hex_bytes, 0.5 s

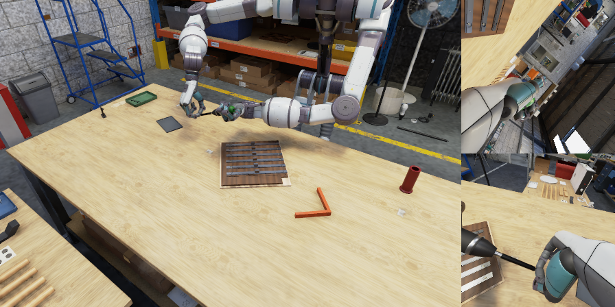R -169 704 1245, 39 92 -3, -71 29 -65, 0, tips 24 49 133, 28 65 135, 9 55 84. L -49 547 1112, -42 -87 -27, 35 -43 84, 0, tips 85 -117 98, 31 -60 103, 7 -52 92. Base. Camera 844, -2 60 80, 100 3 0

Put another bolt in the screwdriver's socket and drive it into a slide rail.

7FE7FF8088597D17FCFF2800800800800800800800800800800800800800800800FFF800800800800800800800800800800800800
